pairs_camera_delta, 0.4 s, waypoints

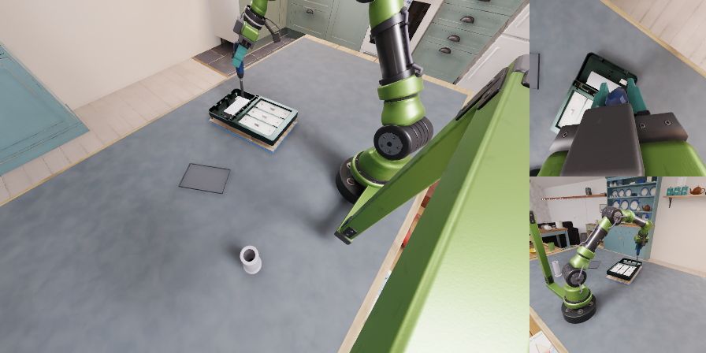R -102 -418 674, -51 49 71, -7 -84 53, 34. Camera 533, 0 -55 -84

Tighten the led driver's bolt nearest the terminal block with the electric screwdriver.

position x=+2 y=+4 z=+3 rotation rx=-0.1 ry=+0.4 rz=+0.0 grip=-34
